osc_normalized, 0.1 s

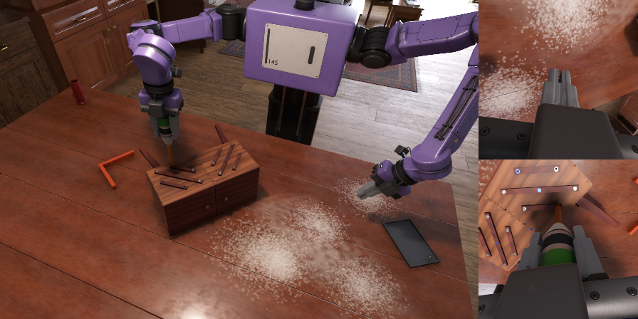R 551 -220 283, 1 0 -100, 26 -96 1, 37. L 402 321 125, -5 -50 -86, -8 -86 50, 2. Base. Camera 1066 182 785, -68 -25 -69, -38 93 3

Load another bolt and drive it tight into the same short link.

[0.000, 0.000, 0.000, 0.000, 0.000, 0.000, 0.42, 0.024, -0.106, 0.040, -0.074, 0.101, 0.120, 1.00, 0.000, 0.000, 0.000]
